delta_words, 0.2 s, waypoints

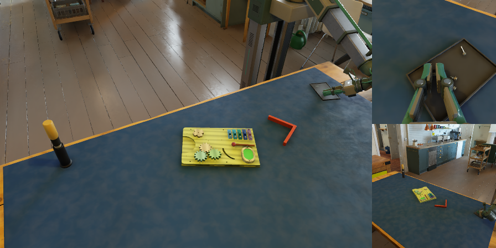R 722 851 1169, -73 56 39, 46 -2 89, 7. Base. Camera 872, 0 67 74, 100 0 0

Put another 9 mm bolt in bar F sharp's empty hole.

R right 1 tipaway 0 open 1 B500500500
